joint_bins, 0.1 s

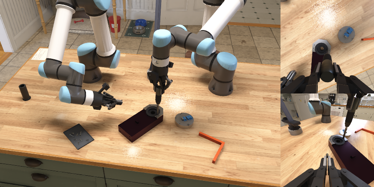R joints -6 14 120 85 44 31, 413 -148 120, -45 77 -45, 86 51 1, 2. L joints 30 0 107 108 90 0, 404 64 227, -1 -1 -100, 50 87 -1, 30. Camera 1408 142 1025, -76 -13 -64, -16 99 -1

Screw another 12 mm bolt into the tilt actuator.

128 128 129 129 127 130 0 128 128 128 128 128 128 0
